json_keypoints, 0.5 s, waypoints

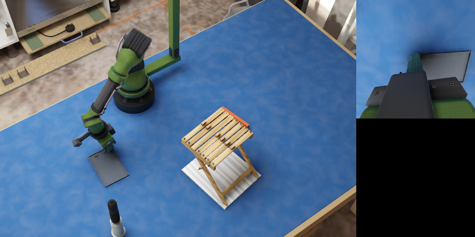R 164 -207 23, -1 20 -98, 100 5 0, 0. Camera 1139 -574 1605, -48 33 -81, 57 82 0
{"arm": {"points": [165.2, -231.4, 140.3, 154.2, -207.8, 22.7, 174.1, -206.8, 22.7]}}

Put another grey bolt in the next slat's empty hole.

{"arm": {"points": [164.9, -241.2, 148.3, 148.6, -217.8, 30.6, 180.6, -216.8, 30.8]}}
